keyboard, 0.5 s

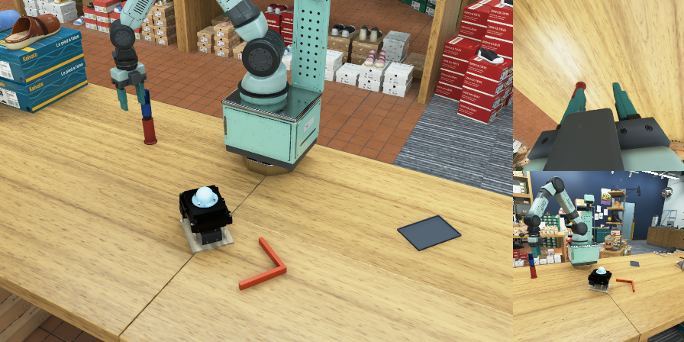R -393 750 1472, 0 100 0, -72 0 -69, 52. Camera 973, 0 57 82, 100 0 0

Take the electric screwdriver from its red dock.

> d4 r5 w103 e14
